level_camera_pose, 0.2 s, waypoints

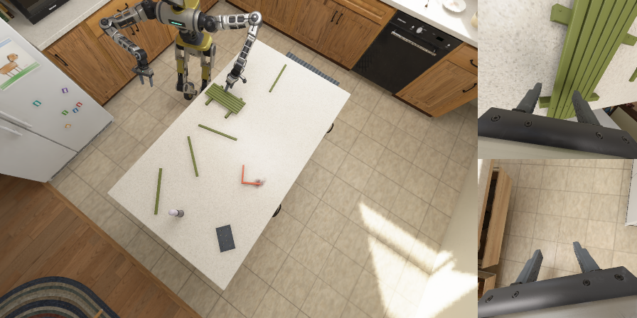R -637 1271 977, -11 91 -39, -96 0 27, 60. L -33 1301 975, -35 92 -21, -55 -37 -75, 60. Base. Camera 1364, 3 95 30, 100 -4 0
R341818494489591461404500527060 L492825494465592479445463425060 B500500500

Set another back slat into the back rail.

L489823495487597478440474424060
